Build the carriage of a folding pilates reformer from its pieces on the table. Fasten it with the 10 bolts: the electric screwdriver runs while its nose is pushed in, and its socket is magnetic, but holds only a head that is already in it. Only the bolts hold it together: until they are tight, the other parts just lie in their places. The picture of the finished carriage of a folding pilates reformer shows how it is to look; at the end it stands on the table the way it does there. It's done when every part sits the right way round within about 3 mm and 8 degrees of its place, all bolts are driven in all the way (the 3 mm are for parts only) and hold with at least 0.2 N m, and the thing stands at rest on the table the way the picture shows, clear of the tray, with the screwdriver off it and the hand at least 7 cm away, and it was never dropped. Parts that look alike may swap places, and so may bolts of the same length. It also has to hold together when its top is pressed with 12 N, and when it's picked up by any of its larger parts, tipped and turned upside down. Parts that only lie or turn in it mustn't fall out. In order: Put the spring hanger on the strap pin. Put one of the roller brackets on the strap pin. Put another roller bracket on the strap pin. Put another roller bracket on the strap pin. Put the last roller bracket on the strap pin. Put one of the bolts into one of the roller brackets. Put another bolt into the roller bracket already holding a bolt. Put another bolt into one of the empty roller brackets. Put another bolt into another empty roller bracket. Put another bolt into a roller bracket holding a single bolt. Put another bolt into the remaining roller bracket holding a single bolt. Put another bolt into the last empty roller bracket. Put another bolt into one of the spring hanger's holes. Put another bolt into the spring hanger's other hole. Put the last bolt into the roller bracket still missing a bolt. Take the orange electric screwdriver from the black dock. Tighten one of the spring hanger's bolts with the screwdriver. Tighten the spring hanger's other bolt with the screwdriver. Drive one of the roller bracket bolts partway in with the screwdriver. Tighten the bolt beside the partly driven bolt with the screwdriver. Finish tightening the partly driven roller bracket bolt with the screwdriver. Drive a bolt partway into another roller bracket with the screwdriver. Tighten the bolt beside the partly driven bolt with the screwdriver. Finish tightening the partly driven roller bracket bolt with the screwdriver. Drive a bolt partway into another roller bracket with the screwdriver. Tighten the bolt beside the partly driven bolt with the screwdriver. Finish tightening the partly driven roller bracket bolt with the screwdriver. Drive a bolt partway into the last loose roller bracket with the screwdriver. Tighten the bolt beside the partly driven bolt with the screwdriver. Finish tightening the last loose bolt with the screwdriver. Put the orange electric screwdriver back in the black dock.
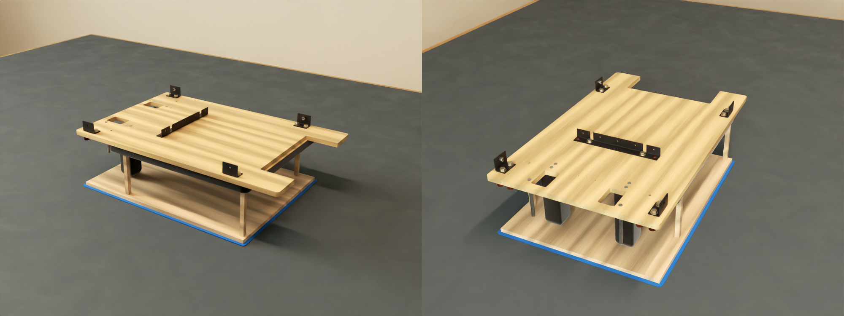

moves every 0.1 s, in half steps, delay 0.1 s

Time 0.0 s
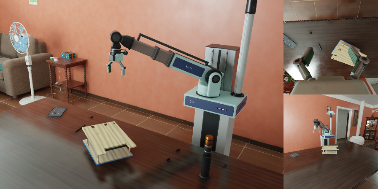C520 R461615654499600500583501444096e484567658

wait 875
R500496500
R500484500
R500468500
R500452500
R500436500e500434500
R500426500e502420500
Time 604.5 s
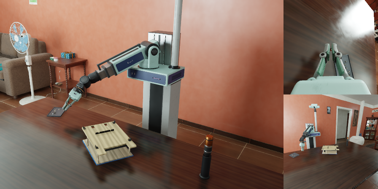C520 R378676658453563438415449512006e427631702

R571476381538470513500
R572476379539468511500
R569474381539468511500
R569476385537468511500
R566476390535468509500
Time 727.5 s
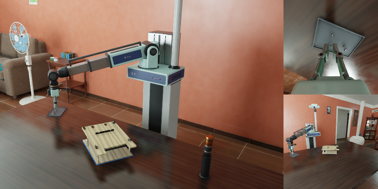C520 R350688694499600500536501407012e373626702

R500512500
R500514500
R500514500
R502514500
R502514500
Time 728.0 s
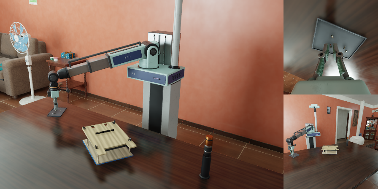C520 R350691694499600500536501407012e373628702

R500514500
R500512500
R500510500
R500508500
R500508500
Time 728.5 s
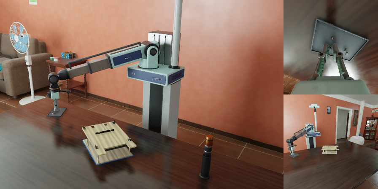C520 R350693694499600500536501407012e373630702

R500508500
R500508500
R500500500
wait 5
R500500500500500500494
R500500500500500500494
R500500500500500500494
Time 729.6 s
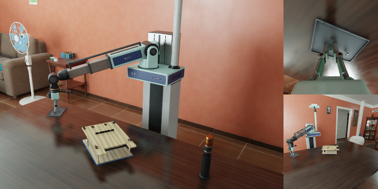C520 R350694694499600500536501407012e373630702

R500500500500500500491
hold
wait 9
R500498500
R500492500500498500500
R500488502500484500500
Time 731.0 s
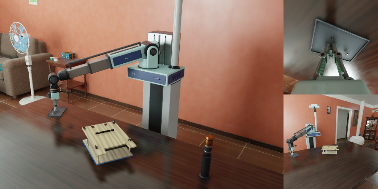C520 R350693694499600500536501407006e373630702

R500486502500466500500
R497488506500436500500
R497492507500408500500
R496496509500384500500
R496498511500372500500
